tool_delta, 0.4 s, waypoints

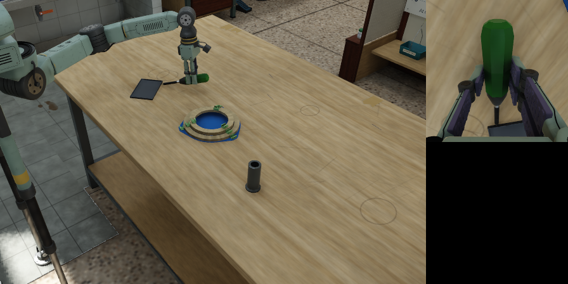R -79 869 1516, 8 99 -11, -32 -8 -94, 33. Base. Camera 927, 0 62 78, 100 0 0

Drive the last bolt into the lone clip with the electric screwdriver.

R520502495500501500487 B500500500
